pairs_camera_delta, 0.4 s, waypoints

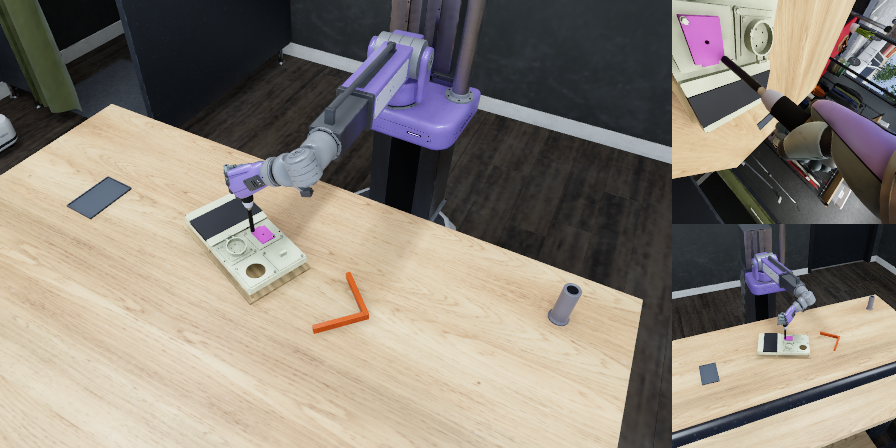R -240 -118 1278, -46 -40 79, -77 62 -14, 0, tips 36 65 102, 19 31 74, 5 29 74, -8 26 70, -18 29 64. Base. Camera 1021, 1 -71 -71

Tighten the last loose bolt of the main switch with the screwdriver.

position x=-1 y=+2 z=+4 rotation rx=+0.5 ry=-0.1 rz=+0.1 thumb thumb_x=-2 thumb_y=+4 thumb_z=-3 index index_x=+1 index_y=+0 index_z=-17 middle middle_x=+0 middle_y=+0 middle_z=+0 ring ring_x=+0 ring_y=+0 ring_z=-1 little little_x=+4 little_y=+0 little_z=-2 | base forward=+0 left=+0 turn_left=+0.0
